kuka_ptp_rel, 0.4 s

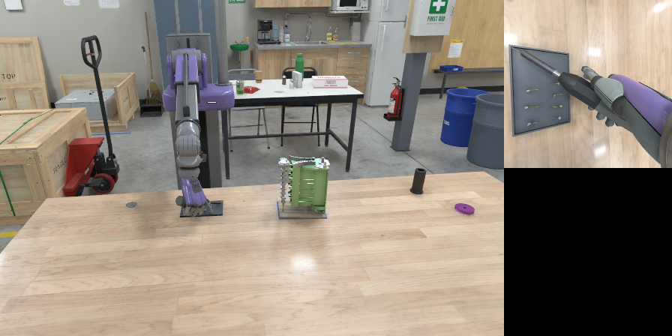R joints -4 78 271 -3 -66 -45, 802 31 35, -21 -48 -85, 64 59 -49, 0, tips 65 96 79, 21 43 88, 5 34 81, -11 30 76, -27 37 72. Torso joints 679. Base. Camera 1829 171 659, -91 7 -42, 8 100 -1

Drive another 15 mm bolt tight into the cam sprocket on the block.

PTP_REL {A1 2.93, A2 -1.25, A3 -19.1, A4 15.23, A5 7.69, A6 -14.60}
SET_little({little_x 0.0, little_y -1.0, little_z -0.7})
